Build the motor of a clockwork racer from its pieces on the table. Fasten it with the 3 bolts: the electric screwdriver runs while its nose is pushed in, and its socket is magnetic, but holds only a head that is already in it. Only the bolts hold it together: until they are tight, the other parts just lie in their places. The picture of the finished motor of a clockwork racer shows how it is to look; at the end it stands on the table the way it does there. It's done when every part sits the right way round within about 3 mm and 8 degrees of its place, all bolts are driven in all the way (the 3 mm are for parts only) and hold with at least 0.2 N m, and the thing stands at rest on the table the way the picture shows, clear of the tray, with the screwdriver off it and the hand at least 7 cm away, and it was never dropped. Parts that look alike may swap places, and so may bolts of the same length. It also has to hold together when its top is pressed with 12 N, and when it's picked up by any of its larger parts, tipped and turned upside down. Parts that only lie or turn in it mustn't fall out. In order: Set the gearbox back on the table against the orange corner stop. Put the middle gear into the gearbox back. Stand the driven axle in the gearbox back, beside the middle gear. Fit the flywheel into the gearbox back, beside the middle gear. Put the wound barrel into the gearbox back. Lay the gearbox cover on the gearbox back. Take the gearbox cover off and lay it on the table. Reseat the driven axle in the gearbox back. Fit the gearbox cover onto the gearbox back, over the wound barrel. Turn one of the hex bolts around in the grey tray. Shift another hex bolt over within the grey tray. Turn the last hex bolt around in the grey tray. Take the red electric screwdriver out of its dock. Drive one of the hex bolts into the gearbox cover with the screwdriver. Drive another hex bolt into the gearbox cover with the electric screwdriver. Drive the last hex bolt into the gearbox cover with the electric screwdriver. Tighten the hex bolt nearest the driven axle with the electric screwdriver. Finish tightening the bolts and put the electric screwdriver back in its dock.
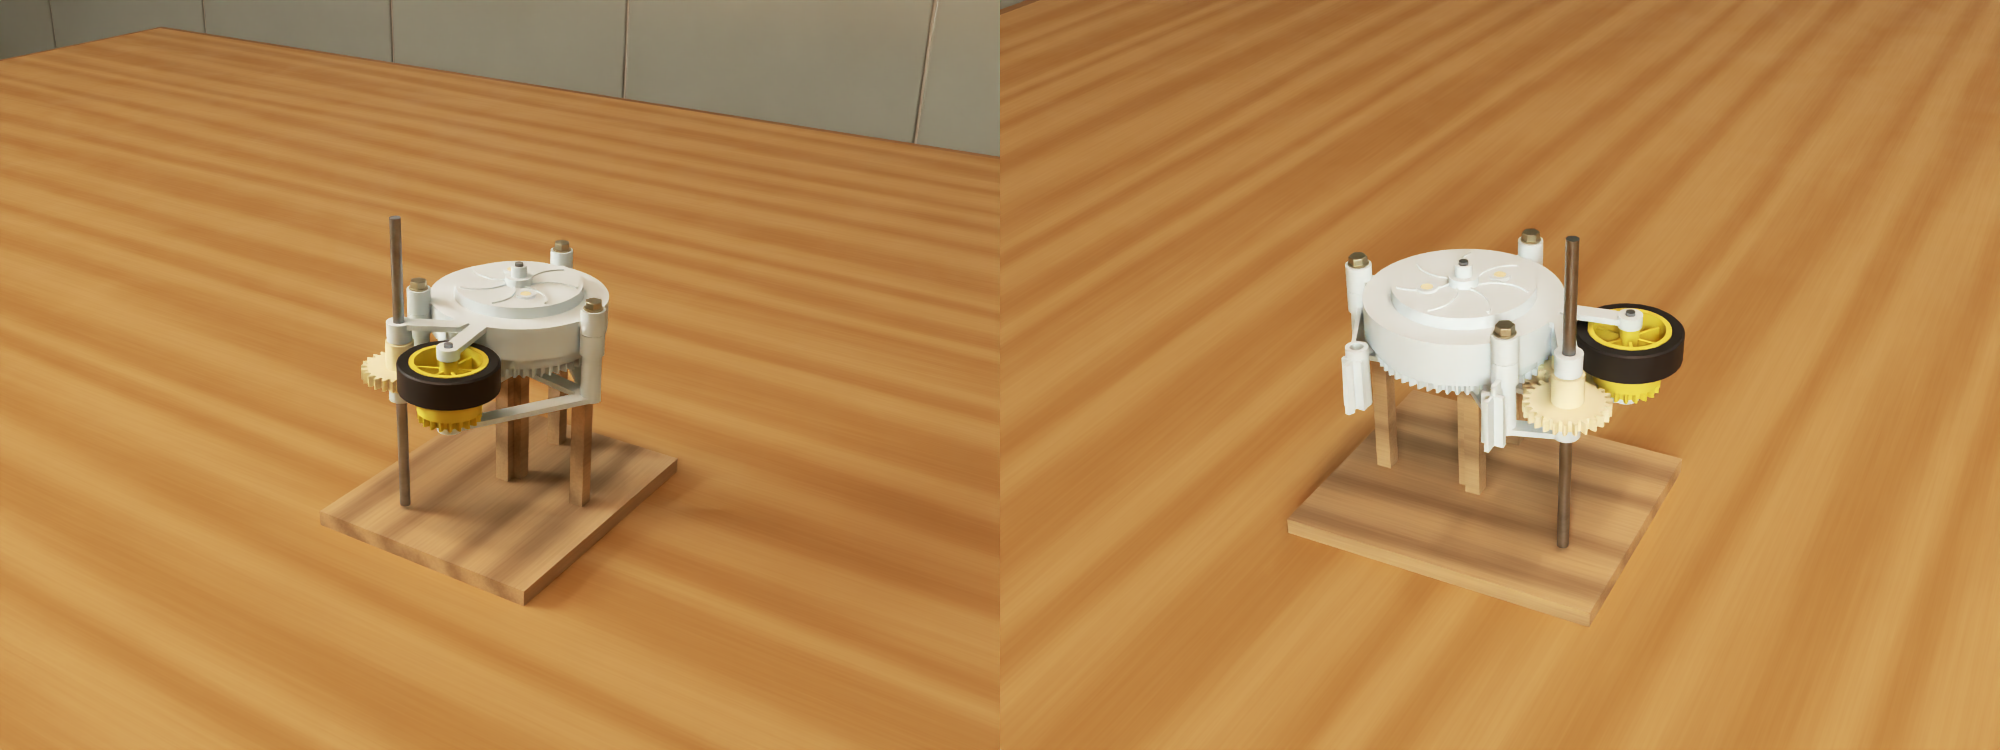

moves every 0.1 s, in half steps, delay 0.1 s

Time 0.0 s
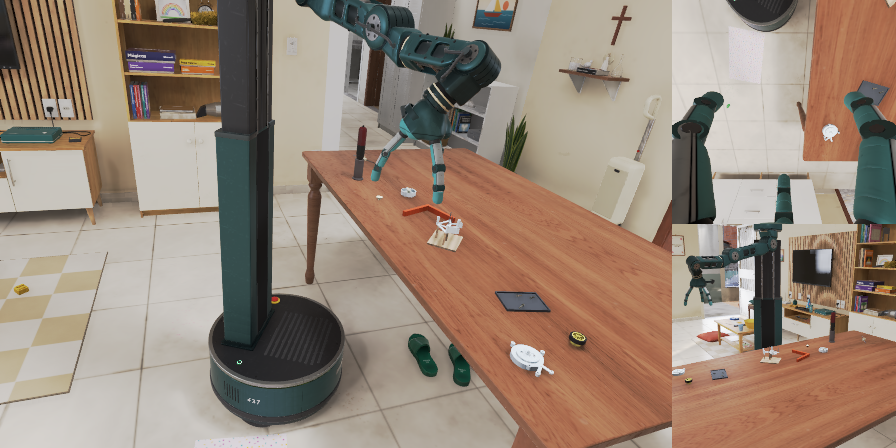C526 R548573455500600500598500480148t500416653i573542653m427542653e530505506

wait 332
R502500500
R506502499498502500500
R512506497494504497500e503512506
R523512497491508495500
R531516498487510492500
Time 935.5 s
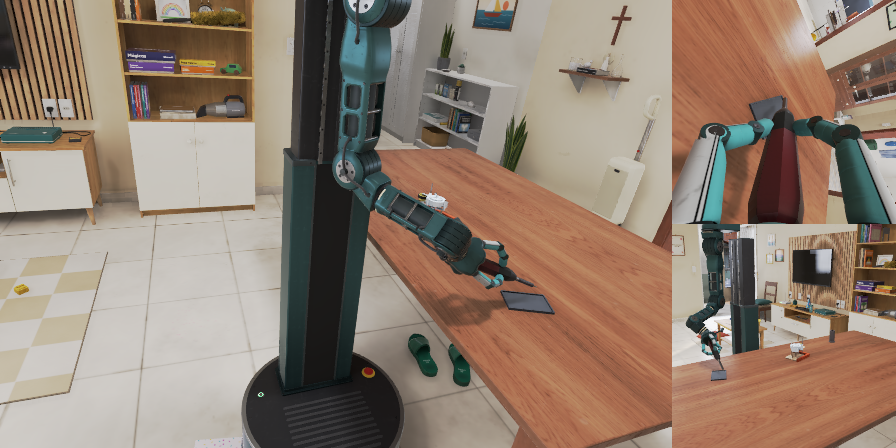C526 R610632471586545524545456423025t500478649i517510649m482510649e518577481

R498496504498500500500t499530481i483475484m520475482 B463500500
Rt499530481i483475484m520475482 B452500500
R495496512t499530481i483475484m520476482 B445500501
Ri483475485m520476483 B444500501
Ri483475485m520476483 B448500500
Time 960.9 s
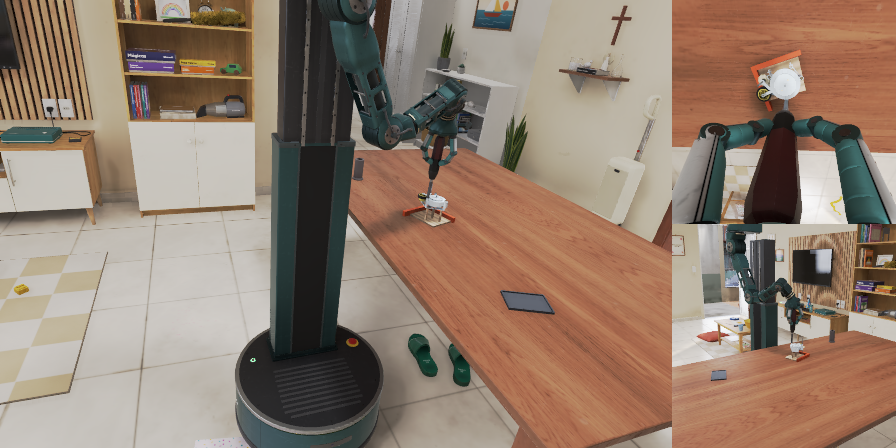C526 R592602589497600503480502402025t500477649i517510648m482510648e538568538

hold
Rm529483480
hold
hold
hold
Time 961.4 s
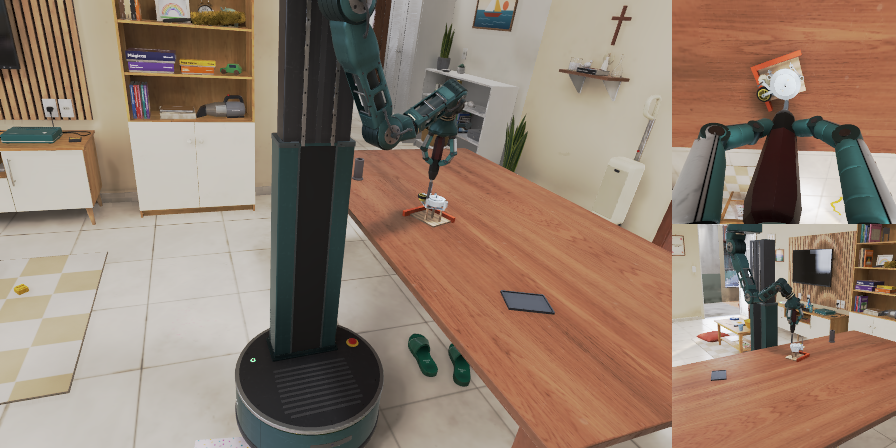C526 R592602589497600503480502402025t500477649i517510648m482510648e538568538

hold
hold
hold
hold
hold
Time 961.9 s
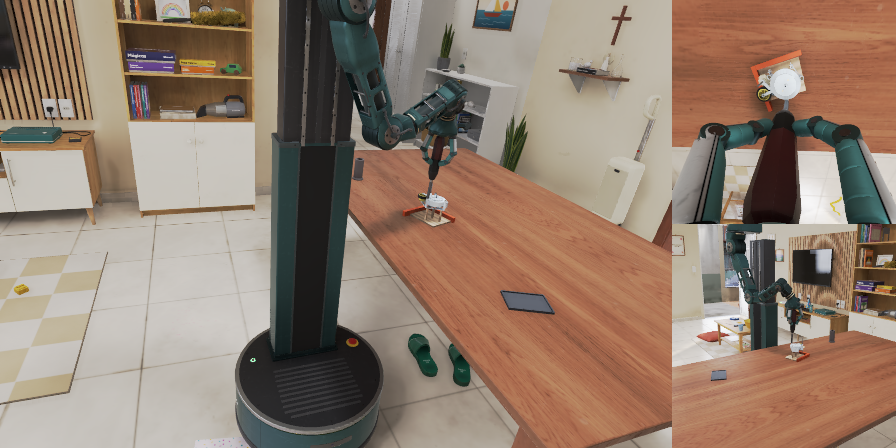C526 R592602589497600503480502402025t500477649i517510648m482510648e538568538

hold
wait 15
R496520496
R496508496
R496498496
R498496498m529483479
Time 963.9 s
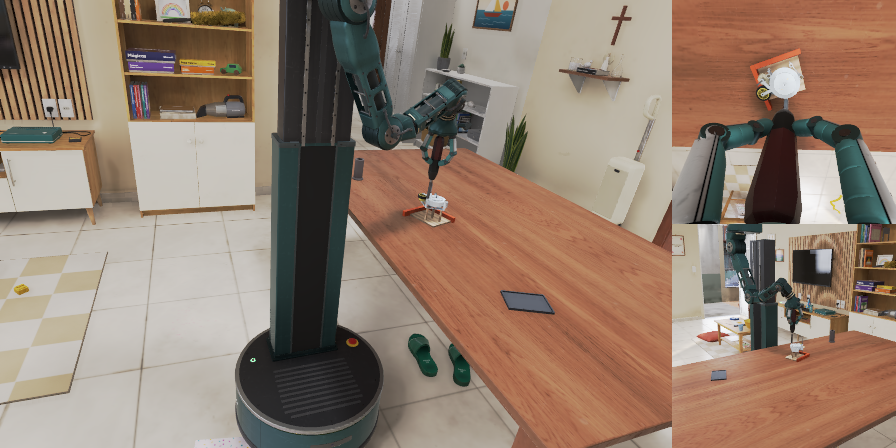C526 R592602589497600502480501402025t500477649i517510648m482510648e538568538

R504500500498500506500
R518502505493500516500i470482477
R529504510488500523500
R535508514486500529500
R537510517488500529500m530483478
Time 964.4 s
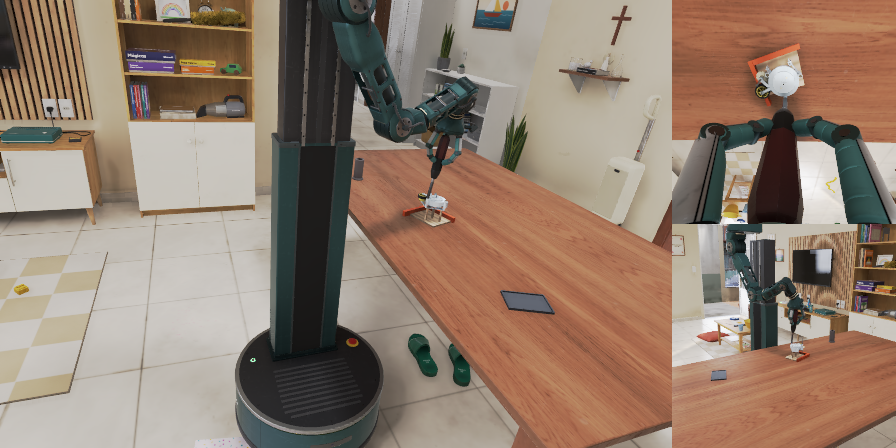C526 R596601590484599496481493402025t500477649i517510648m482510648e546564542

R535510514488500527500
R529510510488500523500
R514504505495500514500
R500498500
R498494500
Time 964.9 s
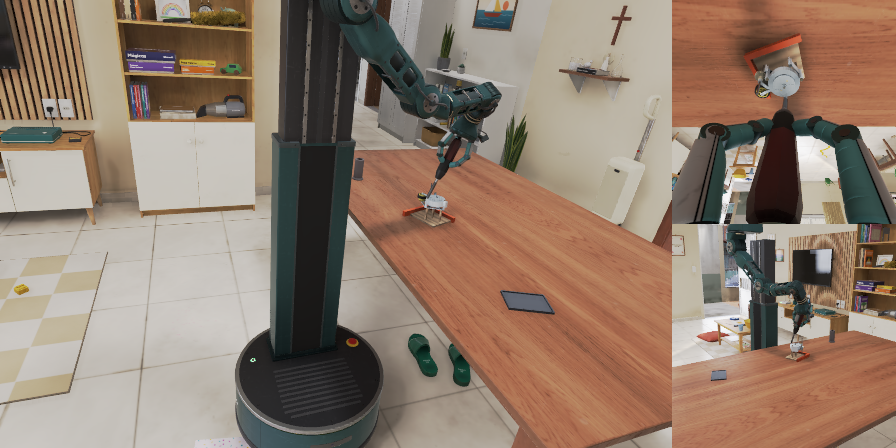C526 R602603593464592488483481403025t500477650i517510649m482510648e562548550

R498492500
R498492500
R500490500498500500500
R502484500
R502482500
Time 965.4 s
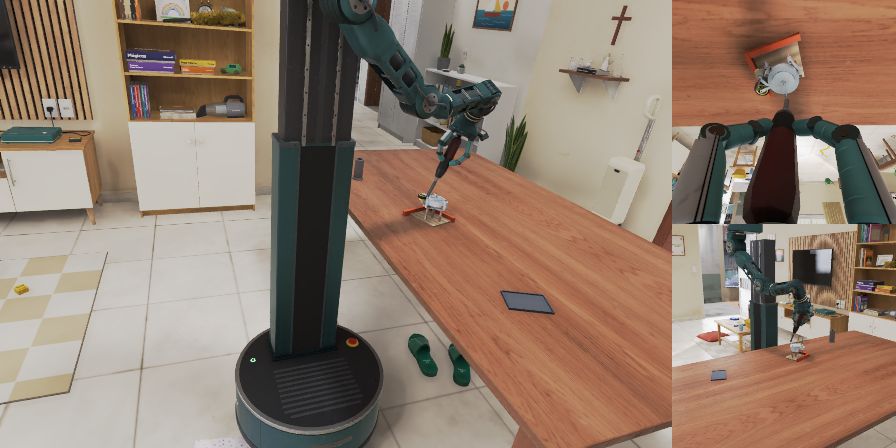C526 R602601593464593488483481403025t500477650i517510649m482510648e562548550

hold
R498496498
hold
hold
hold
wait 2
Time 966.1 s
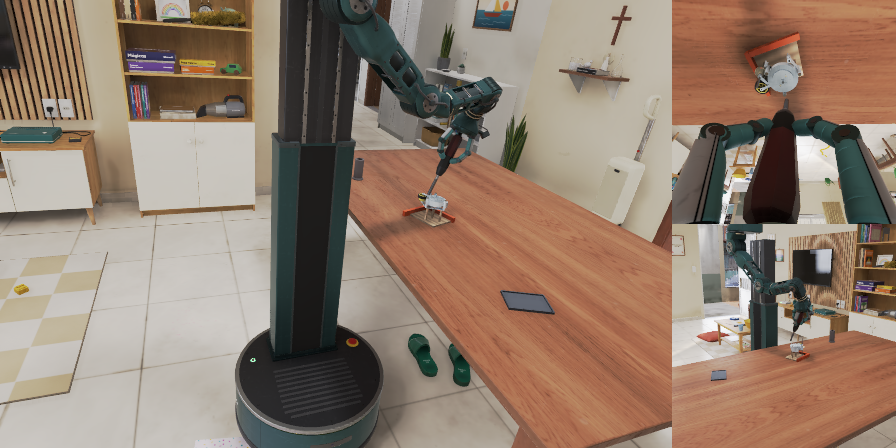C526 R602600593465593488483481403025t500477650i517510649m482510648e562548550

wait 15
Ri470482477
Ri470482477
Ri470482477
Ri470482477
Ri470482477
Ri470482477
Ri470482477
Ri470482477m529482478
Ri470482477m529482478
Ri470482477m529482478
Ri470482477m529482478
Ri470482477m529482478
Ri470482477m529482478
Ri470482477m529482478
Ri470482477m529482478
Ri470482477m529482478
Ri470482477m529482478
Ri470482477m529482478
Ri470482477m529482478
Ri470482477m529482478
Ri470482477m529482478
Ri470482477m529482478
Ri470482477m529482478
Ri470482477m529482478
Ri470481477m529482478
Ri470481477m529482478
Ri470481477m529482478
Ri470481477m529482478
Ri470481477m529482478
Ri470481477m529482478
Ri470481477m529482478
Ri470481477m529482478
Ri470481477m529482478
Ri470481476m529482478
Ri470481476m529482478
Ri470481477m529482478
Ri470481477m529482478
Ri470481477m529482478
Ri470481476m529482478
Ri470481476m529482478
Ri470481476m529482478
Ri470481477m529482478
Ri470481477m529482478
Ri470481476m529482478
Ri470481476m529482478
Ri470481476m529482478
Ri470481477m529482478
Ri470481477m529482478
Ri470481476m529482478
Ri470481476m529482478
Ri470481476m529482478
Ri470481476m529481477
Ri470481476m529481477
Ri470481476m529481478
Ri470481476m529481478
Ri470481476m529481478
Ri470481476m529481477
Ri470481476m529481477
Ri470481476m529481478
Ri470481476m529481478
Ri470481476m529481478
Ri470481476m529481477
Ri470481476m529481477
Ri470481476m529481477
Ri470481476m529481478
Ri471481476m529481478
Ri471481476m529481477
Ri471481476m529481477
Ri471481476m529481477
Ri471481477m529481478
Ri471481477m529481478
Ri471481476m529481477
Ri471480476m529481477
Ri471480476m529481477
Ri471480476m529481477
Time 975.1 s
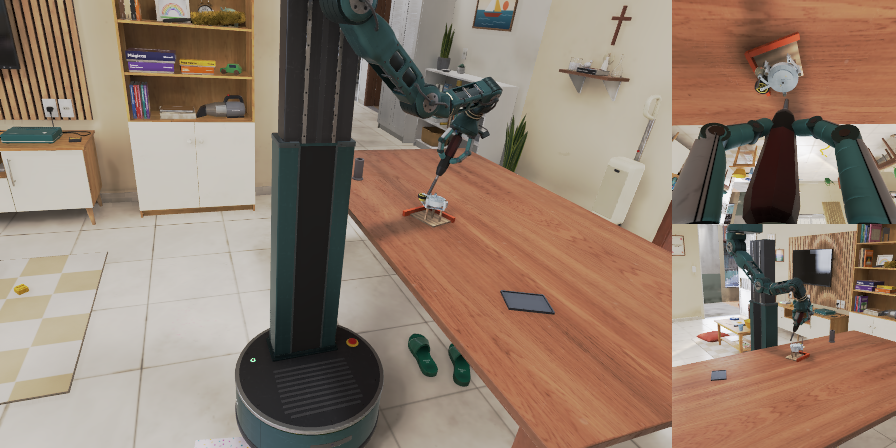C526 R602600593465593488483481403025t500477650i517510649m482510648e562548550

Ri471480476m529481477
Ri471480476m529481477
Ri471480476m529481477
Ri471480476m529481477
R500490500i471480476m529481477
R500474500i471480476m529481477
R500460502502502498500i471480476m528481477
R498456506503504492500i471480476m528481477
R497460512501510486500i471480476m528481477
R497470518503514480500i471480476m528481478
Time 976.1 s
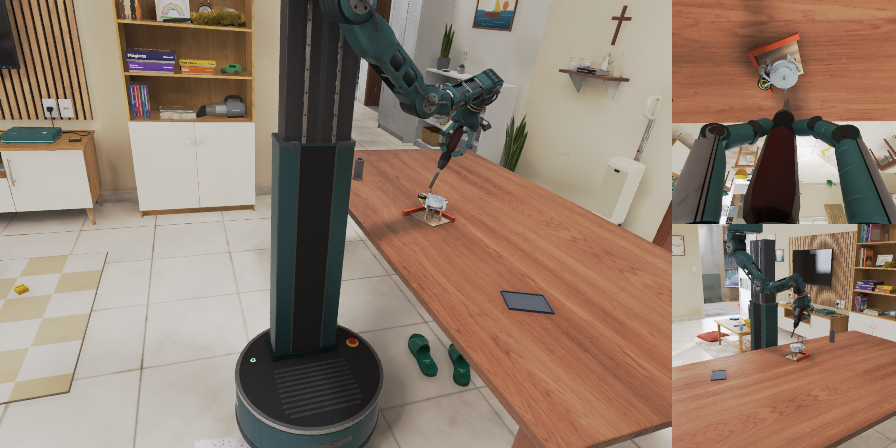C526 R602593594467594489481482403025t500477650i517510649m482510648e562548550

R497482520508518474500i471480476m528481478
R493490520510518473500i471480476m528481478
R493496518510518475500i471480476m528481478
R491504513512518477500i471480476m528481478
R491514509511514479500i471480476m528481478
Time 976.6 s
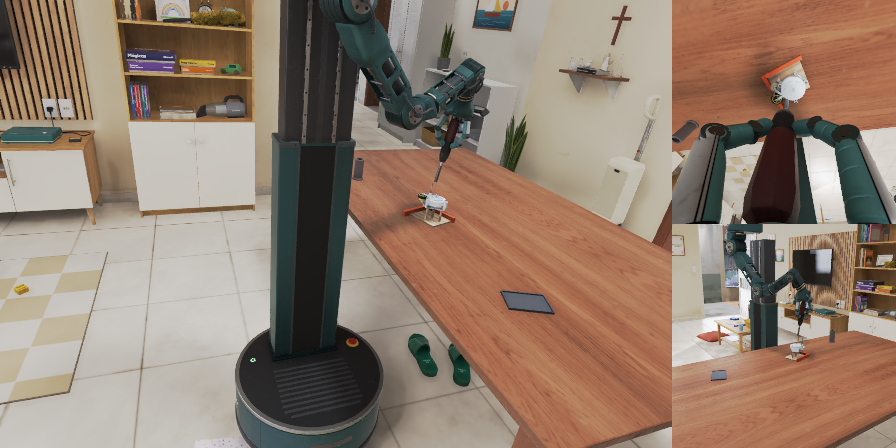C526 R602589599488599499463495407025t500477650i517510649m482510648e552557549

R494530506507510486500i471480476m528481478
R496538504505506492500i471480476m528481478
R498536502i471480476m528481478
R500526500i471480476m528481478
R500512500i471480476m528481478
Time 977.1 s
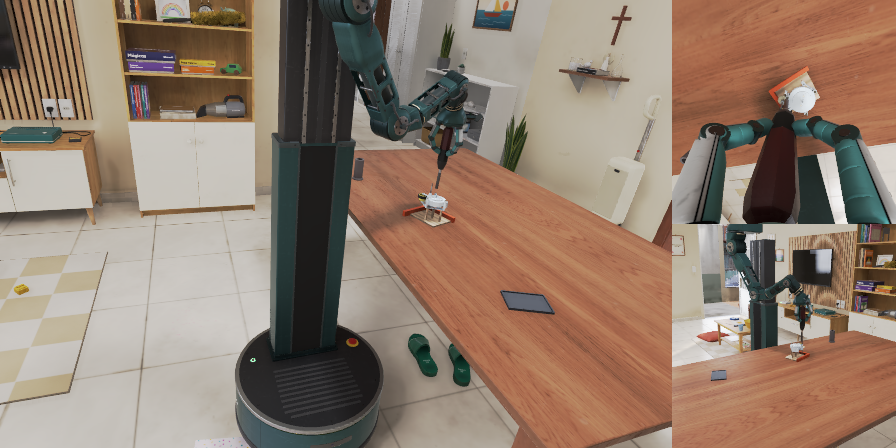C526 R601596601500600506455506411025t500477650i517510649m482510648e543564545

Ri471480476m528481478
Ri471480476m528481478
Ri471480476m528481478
Ri471480476m528481478
Ri471480476m528481478
Ri471480476m528481478
Ri471480476m528481478
Ri471480476m528480478
Ri471480476m528480478
Ri471480476m528480478
Ri471480476m528480478
Ri471480476m528480478
Ri471480476m528480478
Ri471480476m528480478
Ri471480476m528480478
Ri471480476m528480478
Ri471480476m528480478
Ri471480476m528480478
Ri471480476m528480478
Ri471480476m528480478
Ri471480476m528480478
Ri471479476m528480478
Ri471479476m528480478
Ri471479476m528480478
Ri471479476m528480478
Ri471479476m528480478
Ri471479476m528480478
Ri471479476m528480478
Ri471479476m528480478
Ri471479476m528480478
Ri471479476m528480478
Ri471479476m528480478
Ri471479476m528480478
Ri471479476m528480478
Ri471479476m528480478
Ri471479476m528480478
Ri471479476m528480478
Ri471479476m528480478
Ri471479476m528480478
Ri471479476m528480478
Ri471479476m528480478
Ri471479476m528480478
Ri471479476m528480478
Ri471479476m528480478
Ri471479476m528480478
Ri471479476m528480478
Ri471479476m528480478
Ri471479476m528480478
Ri471479476m528480478
Ri472479476m528480478
Ri472479476m528480478
Ri472479476m528480478
Ri472479476m528480478
Ri472479476m528480478
Ri472479476m527480478
Ri472479476m527480478
Ri472479476m527480478
Ri472479476m527480478
Ri472479476m527480478
Ri472479476m527480478
Ri472479476m527480478
Ri472479476m527480478
Ri472479476m527480478
Ri472479476m527480478
Ri472479476m527480478
R500498498i472479476m527480478
R500500498i472479476m527480478
R500502498i472479476m527480478
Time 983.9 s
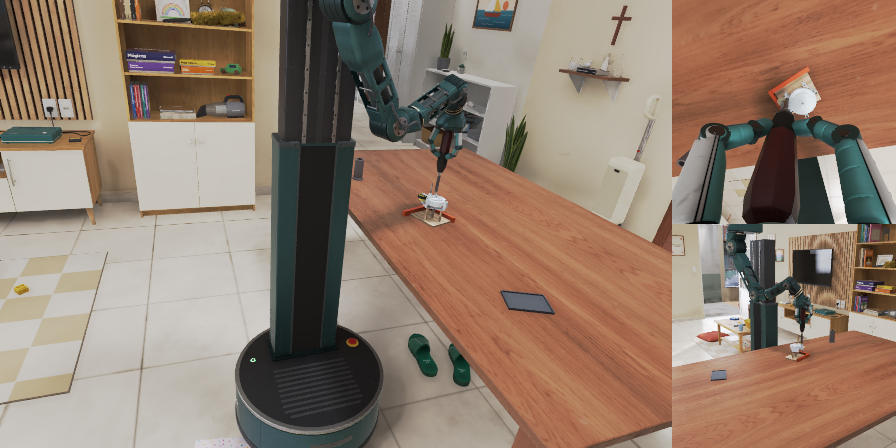C526 R601599601500600506455506411025t500477650i517510648m482510648e543564545

R500504500i472479477m527480479
R498504500i472479477m527480479
R498502500i472479477m527480479
Ri472479476m527480478
R500502498i472479477m527480479
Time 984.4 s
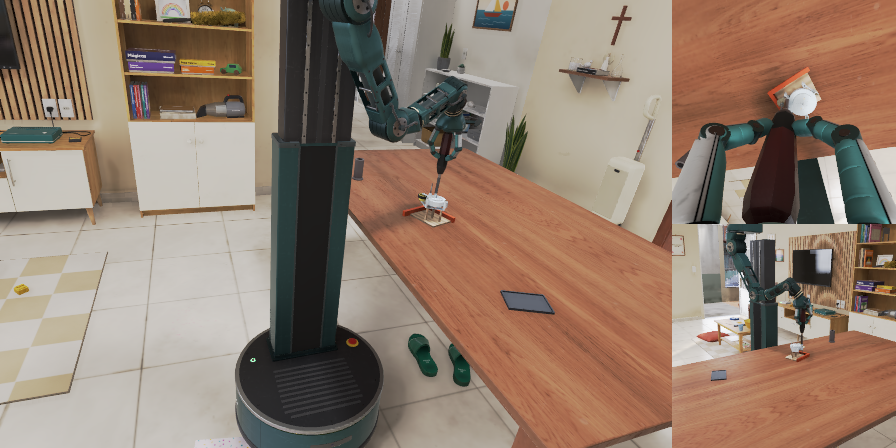C526 R601600601500600506455506411025t500477650i517510649m482510648e542564544

R500504498i472479477m527480479
R498508498i472479477m527480479
R498512500i472479477m527480479
R498516500i472479477m527480479
R500520498i472479477m527480479
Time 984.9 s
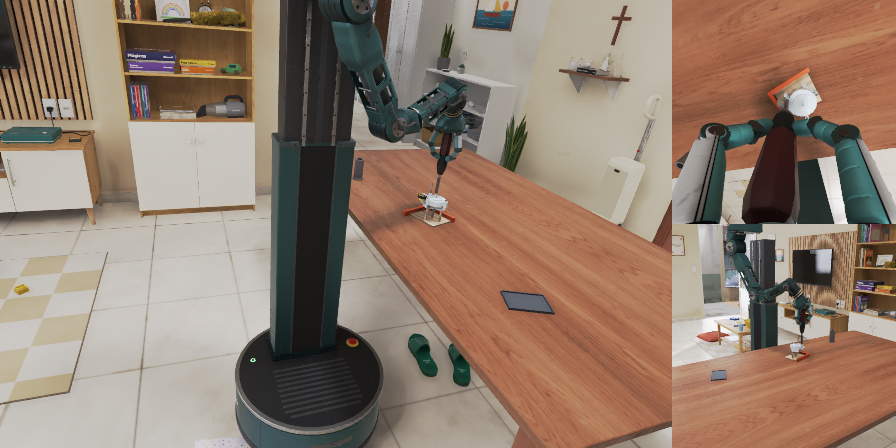C526 R601601601500600507455506411025t500477650i517510648m482510648e542564544

R500522498i472479477m527480479
R498520498i472479477m527480479
Ri472479477m527480479
Rt500528485i472479478m527480480
Ri472479478m527480480
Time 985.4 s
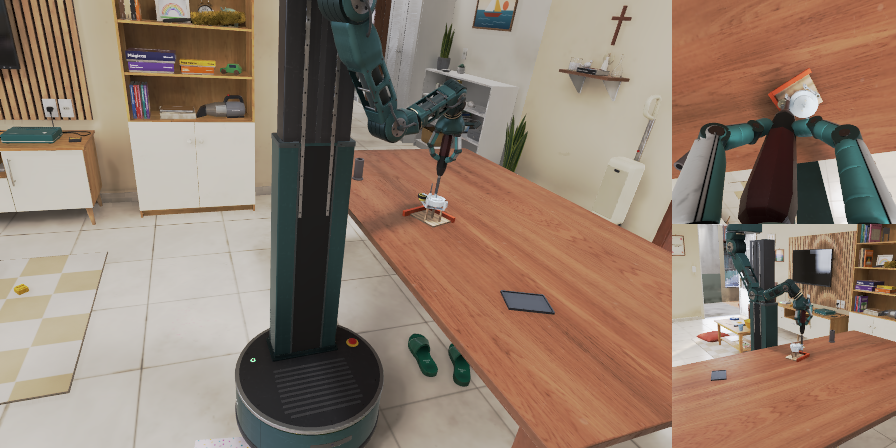C526 R601602601501600508456507411025t500477650i516510648m483510648e542565544

Ri473479478m527480480
Ri473479478m527480480
Ri473479478m527480480
Ri473479478m526480480
Ri473479478m526480480
Ri473479478m526480480
R498514496t500528484i473479478m526480480
R498504496i473479478m526480480
R498496498i473479478m526480480
R500496498i473479478m526480479
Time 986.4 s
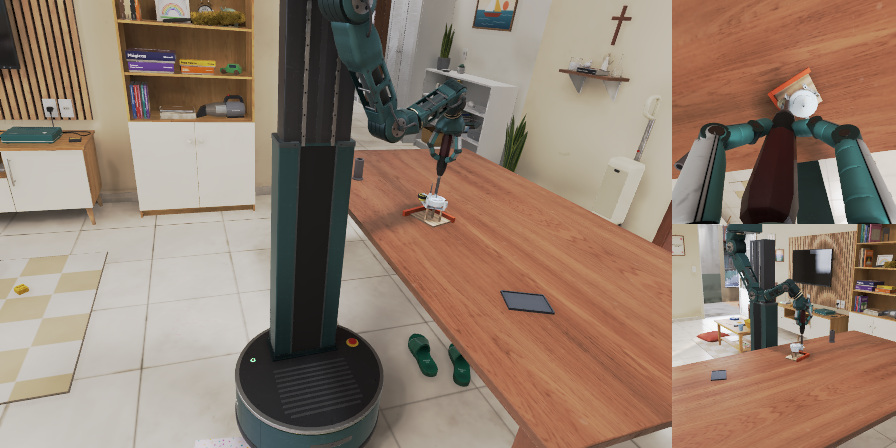C526 R601602601500600507455507411025t500477650i517510648m483510648e542565544

R499500492504500500500i473479478m526480479
R496502476518500497500i473479478m526480479
R492504463526500496500i473479478m526480479
R491506459530500496500i473479478m526480479
R493510459530500496500i473479478m526480479
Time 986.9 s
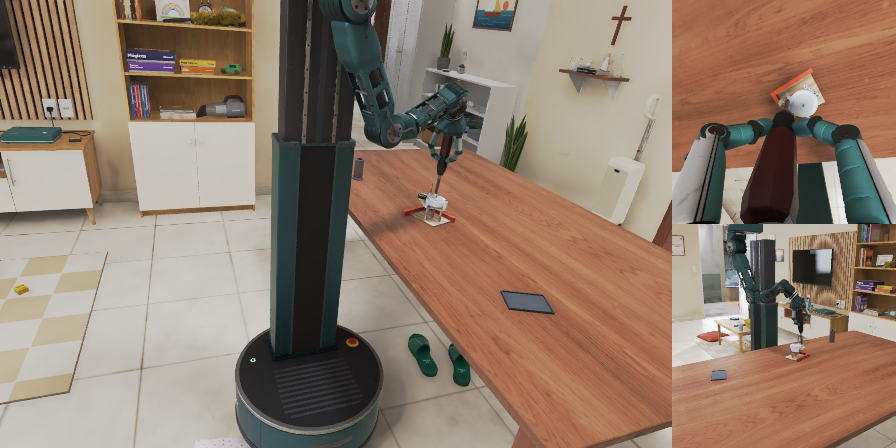C526 R600601597502598518456517412025t500477650i517510648m483510648e538568538

R495512462530500496500i473479478m526480479
R496510472524500498500i473479478m526480479
R499504486i473479478m526480480
R500498496502500500500i473479478m526480479
R500496500i473479478m526480479
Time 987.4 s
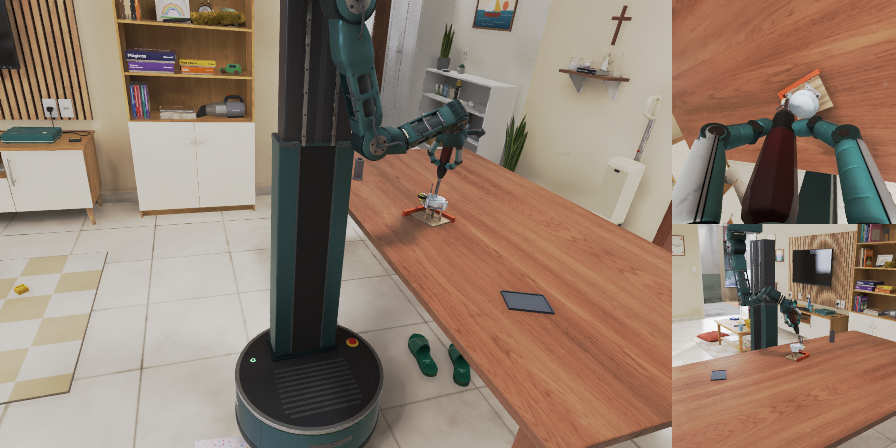C526 R599603589505592540457538418025t500477650i517510648m483510648e530573528

R500494500i473479478m526480479
R500490500i473479478m526480479
R500486500i473479478m526480479
R500482500i473479478m526480479
R500482500i473479478m526480479
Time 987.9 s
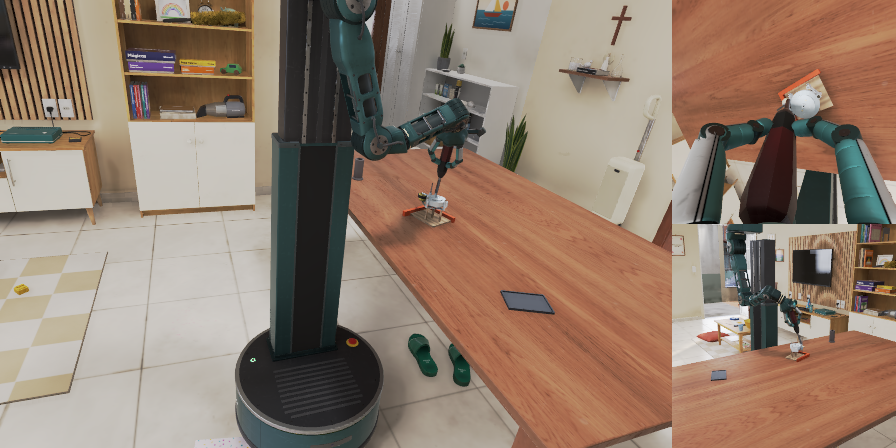C526 R599601590504592540456538418025t500477650i517510648m483510648e530573528

Ri473479478m526480480
Ri473479478m526480480
Rt500529484i473479478m526480480
Ri473479478m526479479
Ri473479478m526479479
Ri473479478m526479479
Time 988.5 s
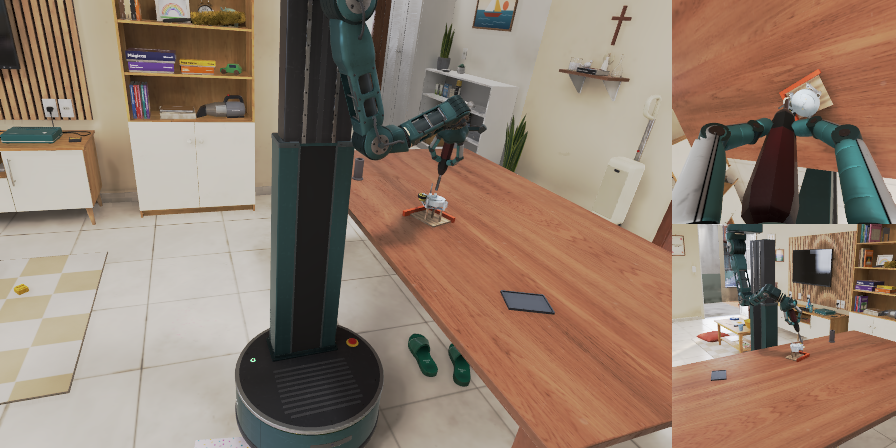C526 R599599590504592540456538418025t500477650i517510648m482510648e531573528

Ri473479477m526479479
Ri473479477m526479479
Ri473479477m526479479
Ri473479478m526479479
Ri473479478m526479479
Ri473479478m526479479
Ri473479478m526479479
Rt500529483i473479478m526479479
Ri473479478m526479479
Ri473479478m526479479
Ri473479478m526479479
Ri473479478m526479479
Ri473479478m526479479
Ri473479478m526479479
Ri473479478m526479479
Ri473479478m526479479
Ri473479478m526479479
Ri473479478m526479479
Ri473479478m526479479
Ri473479478m526479479
Ri473479478m526479479
Ri473479478m526479479
Ri473479478m526479479
Ri473479478m526479479
Ri473479478m526479479
Ri473479478m526479479
Ri473479478m526479479
Ri474479478m526479479
Ri474479478m526479479
Ri474479478m526479479
Ri474479478m526479479
Ri474478478m526479479
Ri474478479m526479480
Ri474478479m526479480
Ri474478479m526479480
Ri474478478m526479479
Ri474478478m526479479
Ri474478478m526479479
Ri474478478m526479479
Ri474478478m526479479
Ri474478478m526479479
Ri474478478m526479479
Ri474478478m526479479
Ri474478478m526479479
Ri474478478m526479479
Ri474478478m526479479
Ri474478478m526479479
Ri474478478m525479479
Ri474478478m525479479
Ri474478478m525479479
Ri474478478m525479479
Ri474478478m525479479
Ri474478478m525479479
Ri474478478m525479479
Ri474478478m525479479
Ri474478478m525479479
Ri474478478m525479479
Ri474478478m525479479
Ri474478478m525479479
Ri474478478m525479479
Rt500530482i474478478m525479479
Ri474478478m525479479
Ri474478478m525479479
Ri474478478m525479479
R498496498i474478478m525479479
R498480498i474478478m525479479
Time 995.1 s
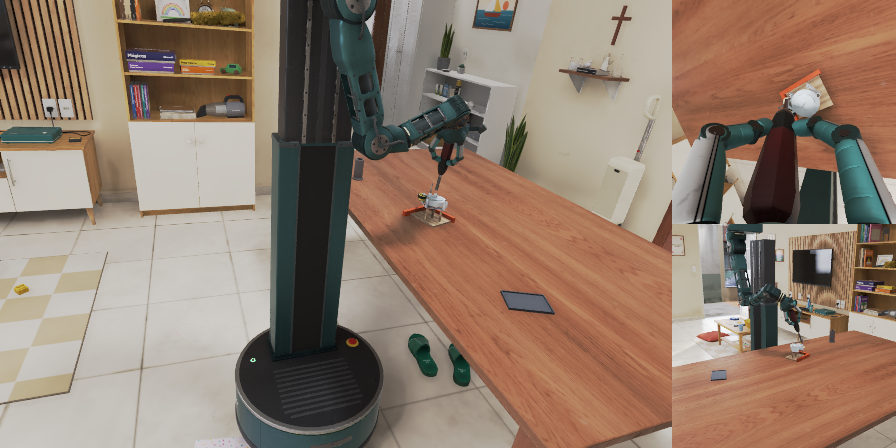C526 R599599590504592540456538418025t500477650i517510649m482510648e531573528

R500464498i474478478m525479479
R504456498496494498500i474478478m525479479
R506456498490488497500i474478478m525479479
R508466497484482499500i474478478m525479479
R512478495482476499500i474478478m525479479
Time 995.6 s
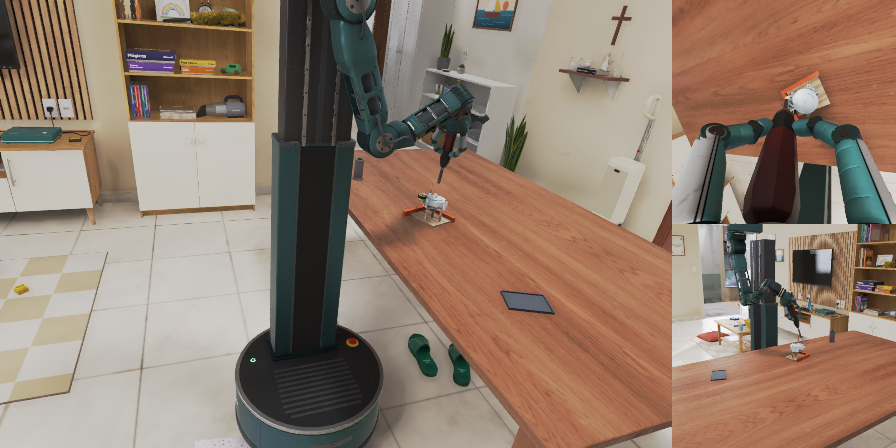C526 R600591589504593537461535415025t500477650i517510649m482510648e535571530

R514486495480472499500i474478478m525479479
R515490493480470499500i474478478m525479479
R513494491480470497500i474478478m525479479
R513498491482470497500i474478478m525479479
R511504491484472499500i474478478m525479479
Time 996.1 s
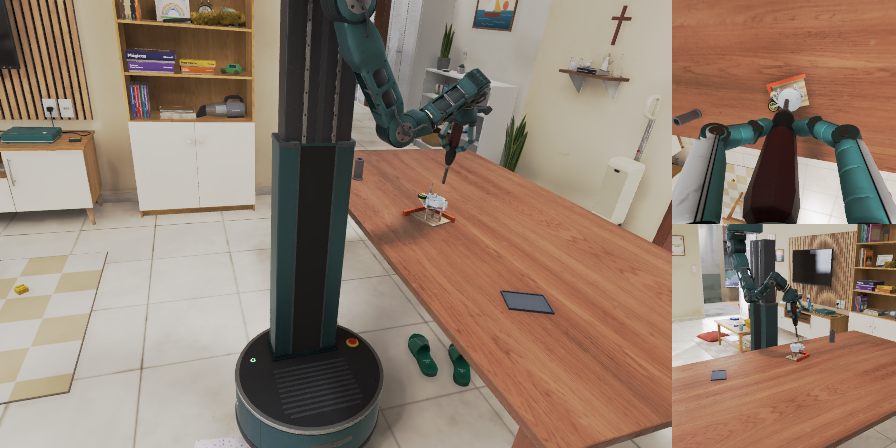C526 R603588587499598519485519403025t500477650i517510649m482510648e547565535

R511510491486474499500i474478478m525479479
R507524492490480499500i474478479m525479480
R504538496494488500500i474478479m525479480
R502538498i474478478m525479479
R500528500i474478478m525479479
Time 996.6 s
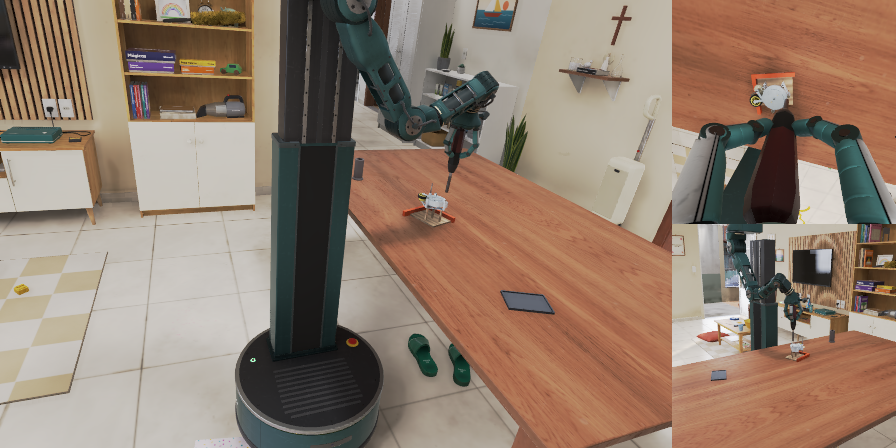C526 R606594585496600507506508400025t500477650i517510649m482510648e552561538

R498514500i474478478m525479479
R498504500i474478479m525479480
Ri474478479m525479480
Ri474478478m525479479
Ri474478478m525479479
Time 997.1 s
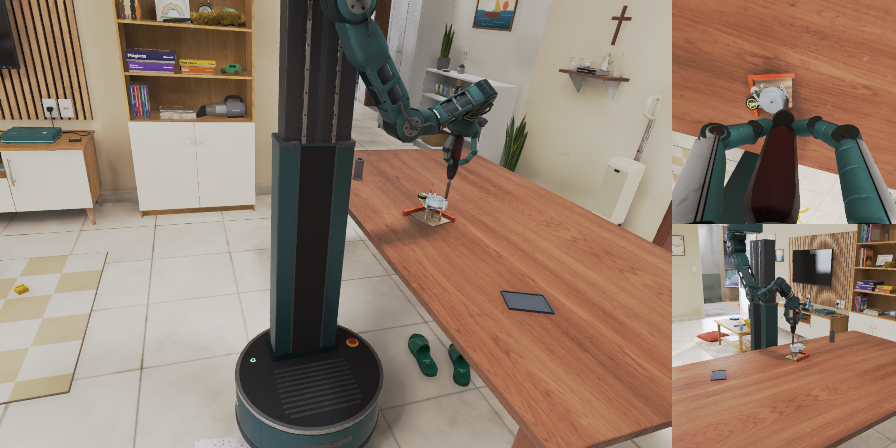C526 R606599585497600507506507400025t500477650i517510649m482510648e551562538

Ri474478478m525479479
Ri474478479m525479480
Ri474478479m525479480
Ri474478478m525479479
Ri474478478m525479479
Ri474478478m525479479
Ri474478479m525479480
Ri474478479m525479480
Ri474478478m525479479
Ri474478478m525479479
Ri474478478m525479479
Ri474478479m525479480
Ri475478479m525479480
Ri475478479m525479480
Ri475478479m525479480
Ri475478479m525479480
Ri475478479m525479480
Ri475478479m525479480
Ri475478479m525479480
Ri475478479m525478480
Ri475478479m525478480
Ri475478479m525478480
Ri475478479m525478480
Ri475478479m525478480
Ri475478479m525478480
Ri475478479m525478480
Ri475478479m525478480
Ri475478479m525478480
Ri475478479m525478480
Ri475478479m525478480
Ri475478479m525478480
Ri475478479m525478480
Ri475478479m525478480
Ri475478479m525478480
Ri475478479m525478480
Ri475478479m525478480
Ri475478479m525478480
Ri475478479m525478480
Ri475478479m525478480
Ri475478479m524478480
Ri475478479m524478480
Ri475478479m524478480
Ri475478479m524478480
Ri475478479m524478480
Ri475478479m524478480
Ri475478479m524478480
Ri475478479m524478480
Ri475478479m524478480
Ri475478479m524478480
Ri475478479m524478480
Ri475478479m524478480
Ri475478479m524478480
Ri475478479m524478480
Ri475478479m524478480
Ri475478479m524478480
Ri475478479m524478480
Ri475478479m524478480
Ri475478479m524478480
R500500498i475478479m524478480
R500502498i475478479m524478480
R500502498i475478479m524478480
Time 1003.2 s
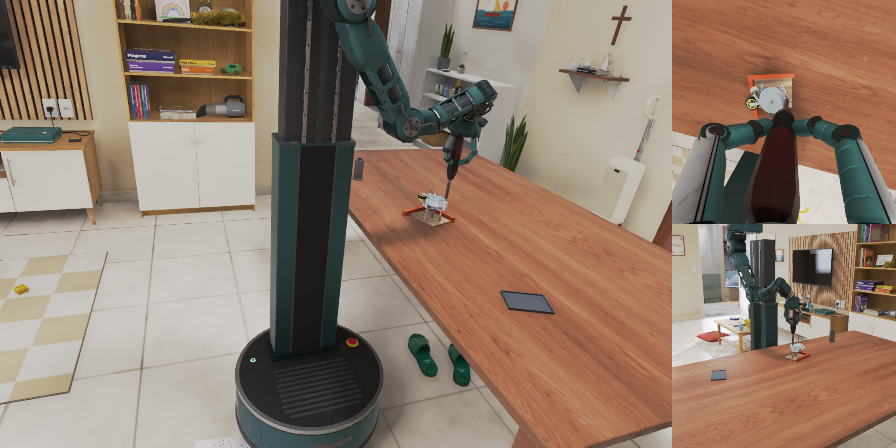C526 R606599585497600507506507400025t500477650i517510649m482510648e551562537

R500502500i475478479m524478480
Ri475478479m524478480
R498500500i475478479m524478480
R498500498i475478479m524478480
R498502498i475478479m524478480
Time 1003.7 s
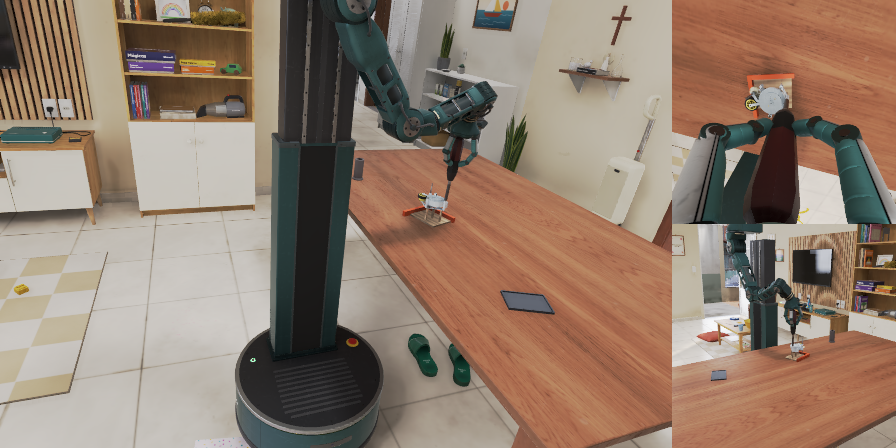C526 R606600585497600507506507400025t500477650i517510649m482510648e551562537

R500506500i475478479m524478480
R500510500i475478479m524478480
R500516500t500529483i475478479m524478480
R500520498i475478479m524478480
R498518498i475478479m524478480
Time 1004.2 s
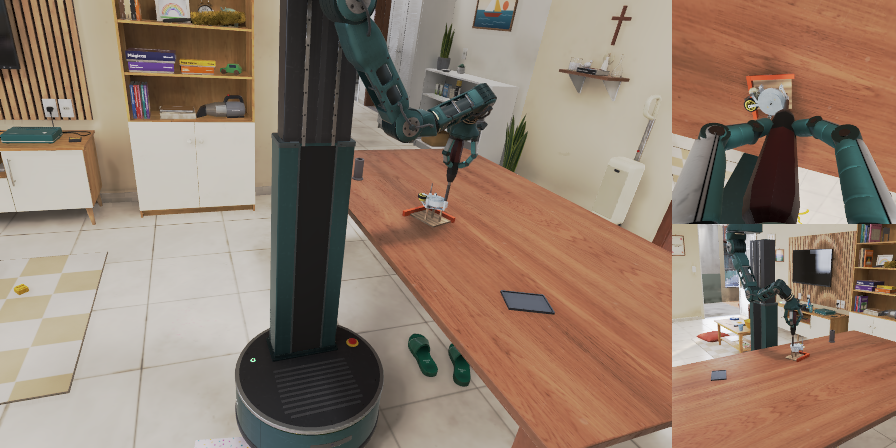C526 R606602585497600508506508400025t500477650i517510648m483510648e551562537

R498518498t500528484i476478480m524478481
Ri476478480m524478481
Ri476478480m523478481
Rt500529484i476478480m523478481
Ri476478480m523478481
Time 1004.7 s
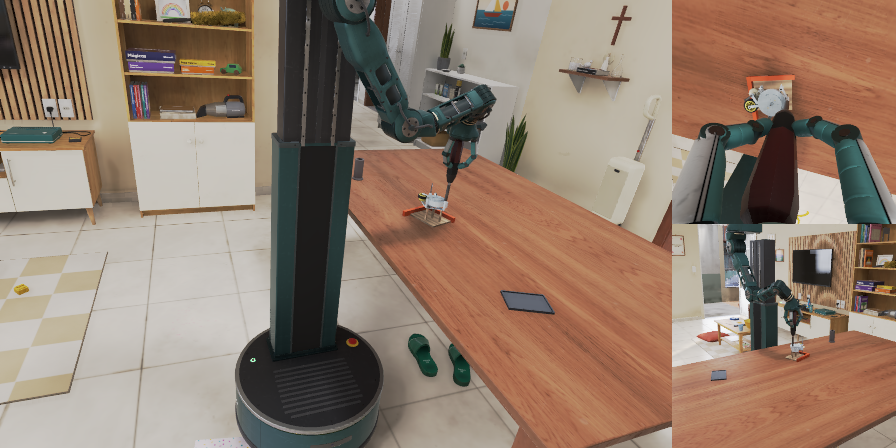C526 R606602585497600508506508401025t500477650i517510648m483510648e550562537

Rt500528484i476478480m523478481
Ri476478480m523478481
Ri476478480m523478481
Rt500529484i476478480m523478482
Ri476478480m523478482
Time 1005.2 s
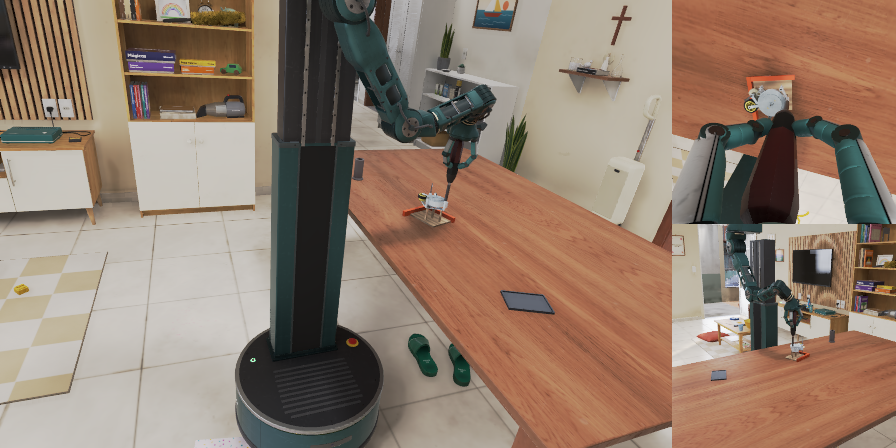C526 R606602585497600508506508401025t500477650i517510648m483510648e550562537

R498512498i476478480m523478481
R498502498t500528484i476478480m523478481
R498496498i476477480m523478482
R498496500t500529483i476477480m523478481
R492498501498500496500t500530483i476477480m523478481
